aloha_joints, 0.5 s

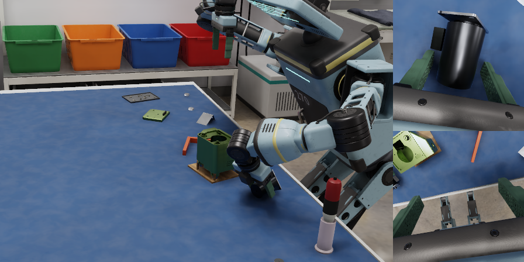R joints 141 24 -68 99 -65 116 -96, 421 -96 378, 1 -1 -100, 0 -100 1, 110. L joints 122 53 -112 104 -63 80 68, 396 252 26, -49 -22 -84, -42 91 1, 69. Torso joints 351. Base. Camera 1091 1599 807, -31 -88 -37, -95 31 5
[2.128, 0.931, -1.958, 1.811, -1.097, 1.397, 1.178, 0.63, 2.467, 0.423, -1.185, 1.722, -1.129, 2.017, -1.677, 1.00, 0.351, 0.000, 0.000, 0.000]

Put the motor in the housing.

[2.126, 0.930, -1.960, 1.810, -1.097, 1.396, 1.177, 0.27, 2.466, 0.424, -1.186, 1.723, -1.130, 2.017, -1.677, 1.00, 0.351, 0.000, 0.000, 0.000]
